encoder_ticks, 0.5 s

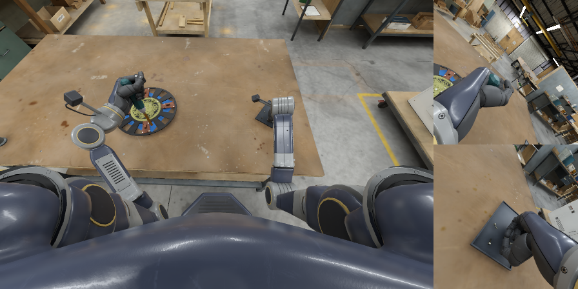R joints 5 18 -3 93 -17 -78 28, 534 -267 757, 0 0 -100, 86 -51 0, 0, tips 18 39 105, 19 55 106, 6 44 72, -10 40 64, -21 39 58. L joints 31 4 1 121 68 -63 37, 482 214 1023, 50 -86 -5, -86 -50 -4, 0, tips 35 -65 101, 20 -40 66, 6 -39 66, -9 -34 62, -22 -32 60. Torso joints 510. Base. Head 0 64. Camera 95 0 1350, 44 0 -90, 0 -100 0
2100,2253,2013,3107,1860,1158,2368,0,18,39,105,19,55,106,6,44,72,-10,40,64,-21,39,58,2406,2088,2060,3423,2821,1334,2465,0,35,-65,101,20,-40,66,6,-39,66,-9,-34,62,-22,-32,60,510,0,0,2048,2049,2772

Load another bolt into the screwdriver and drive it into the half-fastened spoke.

2103,2251,2015,3108,1861,1160,2365,0,18,43,103,19,51,105,6,43,66,-10,40,59,-20,40,54,2406,2091,2060,3425,2816,1331,2468,0,34,-67,100,21,-47,56,5,-46,56,-11,-44,55,-22,-40,50,510,0,0,2048,2047,2772
